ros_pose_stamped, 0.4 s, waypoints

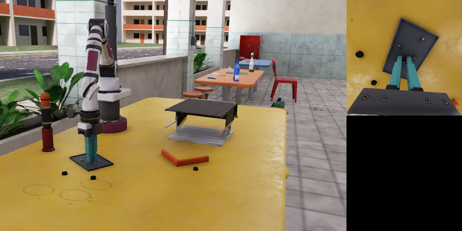R 167 -408 775, 0 0 -100, 19 98 0, 12. Camera 773 -1317 1193, -31 92 -23, 94 33 3
pose: {position: {x: 0.1669, y: -0.4082, z: 0.7750}, orientation: {x: -0.097, y: -0.995, z: -0.001, w: 0.000}}
gripper: {position: 0.0118}

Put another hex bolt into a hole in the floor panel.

pose: {position: {x: 0.1669, y: -0.4082, z: 0.7740}, orientation: {x: -0.097, y: -0.995, z: -0.002, w: 0.001}}
gripper: {position: 0.0000}
